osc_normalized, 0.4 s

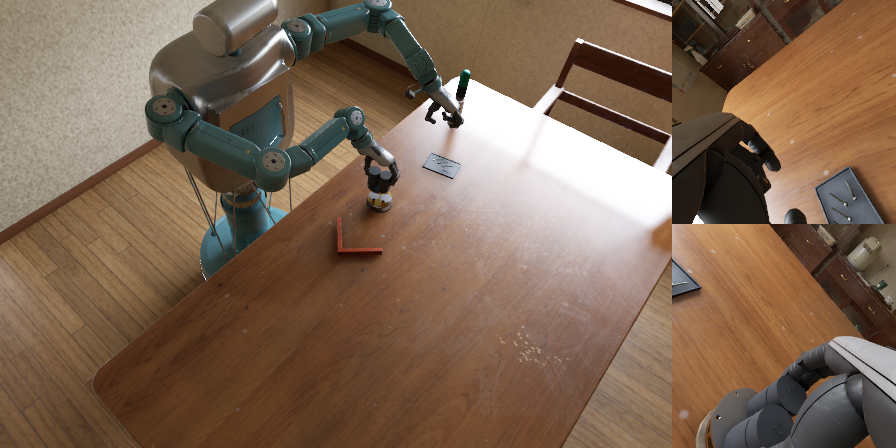R 478 180 879, 0 0 -100, 97 23 0, 61, tips 16 8 125, 23 83 125, 6 83 125. L 521 442 933, 0 0 -100, -94 -34 0, 26, tips 16 -18 107, 16 -75 107, 6 -44 74. Base. Camera 1081 -728 2031, -40 47 -79, 75 66 1

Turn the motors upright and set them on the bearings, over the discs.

[0.081, -0.015, 0.007, 0.007, 0.010, 0.053, 0.06, -0.003, 0.002, 0.000, 0.000, 0.000, 0.000, 0.000, 0.000, 0.000, 0.000, 0.000, 0.000, 0.000, 0.000, 0.000, 0.45, 0.000, 0.000, 0.000, 0.000, 0.000, 0.000, 0.000, 0.000, 0.000, 0.000, 0.000, 0.000]
